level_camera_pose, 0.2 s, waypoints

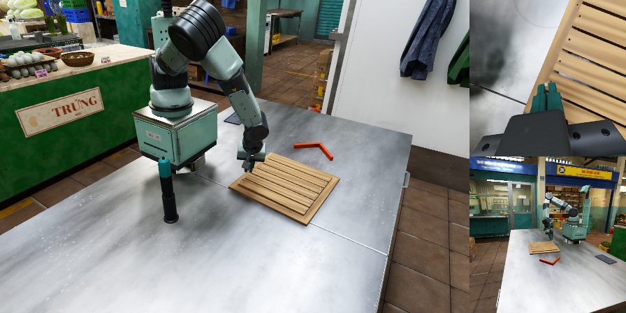R 65 577 846, -4 94 35, 100 6 -5, 6. Camera 649, 1 53 85, 100 -2 0
R516644462496594535600506495006

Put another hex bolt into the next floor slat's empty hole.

R516645461496593535600507495000
